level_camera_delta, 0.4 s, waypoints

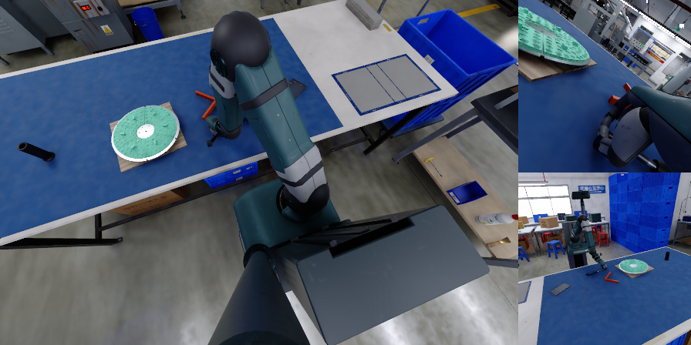R -223 708 483, -24 97 9, -51 -21 83, 0, tips 19 41 106, 19 53 107, 7 45 63. Base. Camera 710, 0 93 36, 100 0 0

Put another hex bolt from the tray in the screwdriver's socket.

R494501498t500506497i501493496m500499501
